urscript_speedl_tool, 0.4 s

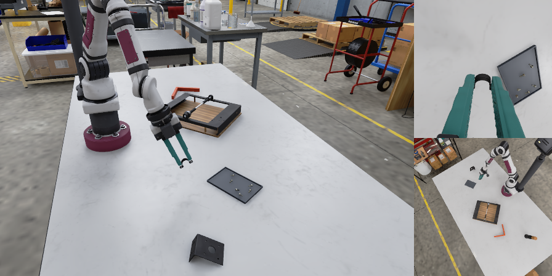R -65 488 683, 39 92 -3, 88 -36 32, 22. Camera 575, 1 52 86, 100 -1 0

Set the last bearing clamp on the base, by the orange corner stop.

speedl(in_tool([0.186, 0.105, -0.024, -0.27, 0.37, 0.53]), a=5)
rq_move(194)
